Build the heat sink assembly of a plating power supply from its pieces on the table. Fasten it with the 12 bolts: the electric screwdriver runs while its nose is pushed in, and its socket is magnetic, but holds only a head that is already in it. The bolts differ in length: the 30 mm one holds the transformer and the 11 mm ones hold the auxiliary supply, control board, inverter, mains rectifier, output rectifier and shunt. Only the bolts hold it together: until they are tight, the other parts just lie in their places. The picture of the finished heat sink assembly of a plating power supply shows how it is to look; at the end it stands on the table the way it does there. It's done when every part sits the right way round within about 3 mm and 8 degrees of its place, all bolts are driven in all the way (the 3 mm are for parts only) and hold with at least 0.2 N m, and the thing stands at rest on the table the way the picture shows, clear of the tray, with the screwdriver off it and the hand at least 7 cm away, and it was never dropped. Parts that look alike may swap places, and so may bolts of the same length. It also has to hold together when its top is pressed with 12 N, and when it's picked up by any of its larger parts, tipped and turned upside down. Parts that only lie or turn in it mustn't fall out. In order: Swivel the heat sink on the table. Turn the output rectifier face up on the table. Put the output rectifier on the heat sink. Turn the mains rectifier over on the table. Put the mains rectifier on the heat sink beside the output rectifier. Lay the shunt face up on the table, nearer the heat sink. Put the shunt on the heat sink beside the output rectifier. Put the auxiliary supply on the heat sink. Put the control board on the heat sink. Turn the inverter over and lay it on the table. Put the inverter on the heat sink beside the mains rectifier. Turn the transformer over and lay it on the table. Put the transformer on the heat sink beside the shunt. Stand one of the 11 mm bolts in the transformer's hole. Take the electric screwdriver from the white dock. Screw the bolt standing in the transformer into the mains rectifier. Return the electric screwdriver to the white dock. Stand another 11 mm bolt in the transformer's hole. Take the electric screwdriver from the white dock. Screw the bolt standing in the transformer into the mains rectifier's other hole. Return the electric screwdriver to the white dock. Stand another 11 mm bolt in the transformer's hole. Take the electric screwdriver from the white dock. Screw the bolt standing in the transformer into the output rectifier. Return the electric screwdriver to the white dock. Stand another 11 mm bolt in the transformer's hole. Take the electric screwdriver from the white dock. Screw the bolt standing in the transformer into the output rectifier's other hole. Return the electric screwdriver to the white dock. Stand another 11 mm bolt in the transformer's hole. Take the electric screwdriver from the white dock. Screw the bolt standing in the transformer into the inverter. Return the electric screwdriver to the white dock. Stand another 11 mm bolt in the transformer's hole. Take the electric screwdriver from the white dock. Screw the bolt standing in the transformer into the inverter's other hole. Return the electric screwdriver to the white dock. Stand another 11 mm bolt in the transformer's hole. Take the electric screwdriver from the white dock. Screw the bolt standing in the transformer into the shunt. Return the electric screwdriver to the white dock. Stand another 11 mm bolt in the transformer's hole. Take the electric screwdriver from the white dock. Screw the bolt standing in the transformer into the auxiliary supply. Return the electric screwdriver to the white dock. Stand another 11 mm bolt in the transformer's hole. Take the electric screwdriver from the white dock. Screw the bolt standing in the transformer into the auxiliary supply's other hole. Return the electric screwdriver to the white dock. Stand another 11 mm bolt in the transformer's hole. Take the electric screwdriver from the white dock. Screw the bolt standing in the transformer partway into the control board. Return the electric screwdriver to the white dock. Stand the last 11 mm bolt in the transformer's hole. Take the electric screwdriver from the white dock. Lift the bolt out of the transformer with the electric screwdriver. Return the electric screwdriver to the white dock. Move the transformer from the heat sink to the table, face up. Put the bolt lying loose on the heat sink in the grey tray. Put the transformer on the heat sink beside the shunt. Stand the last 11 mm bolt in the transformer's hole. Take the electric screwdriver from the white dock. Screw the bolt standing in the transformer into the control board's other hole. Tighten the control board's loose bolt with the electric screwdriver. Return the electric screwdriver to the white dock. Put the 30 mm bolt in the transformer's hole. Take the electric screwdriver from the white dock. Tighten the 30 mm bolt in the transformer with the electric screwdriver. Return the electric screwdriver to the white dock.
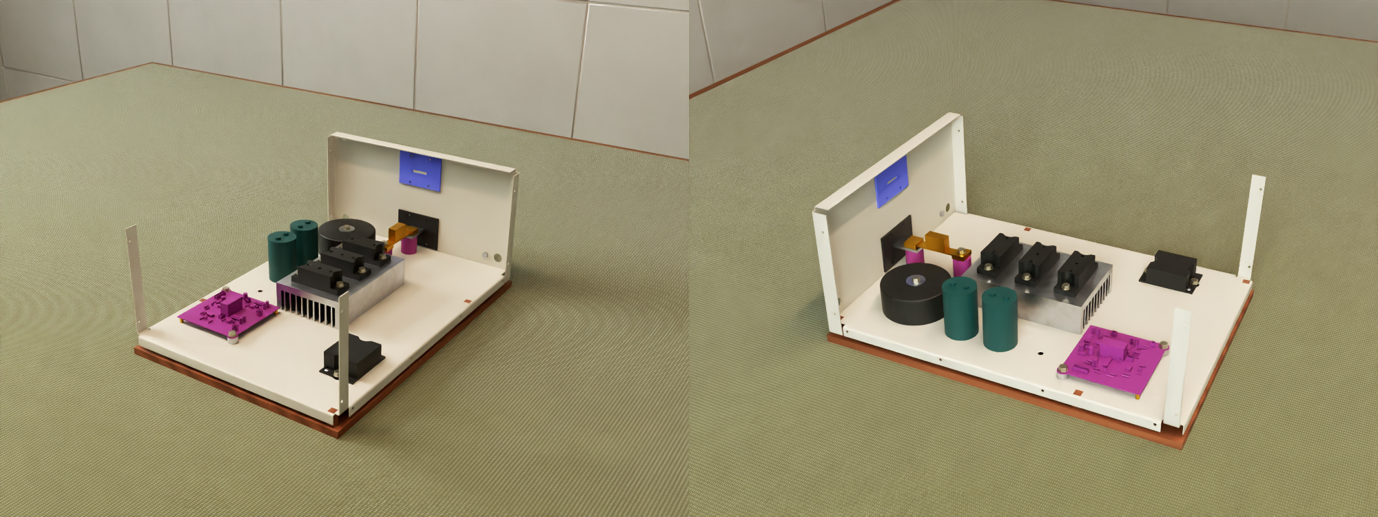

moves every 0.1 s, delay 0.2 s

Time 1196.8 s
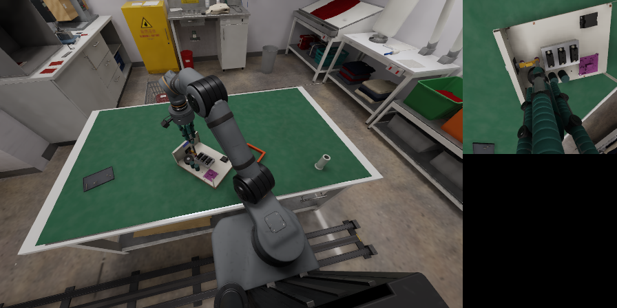C553 R449649390502600501600499495030e486560346

R500500500
R500500500
hold
R500499500
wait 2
